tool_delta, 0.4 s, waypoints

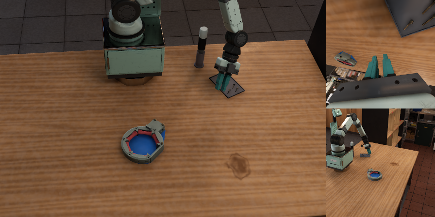R 301 1341 1313, -23 83 -51, 94 31 9, 17. Camera 1429, 3 75 66, 100 -4 0

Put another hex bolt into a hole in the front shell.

R549563455506480547500
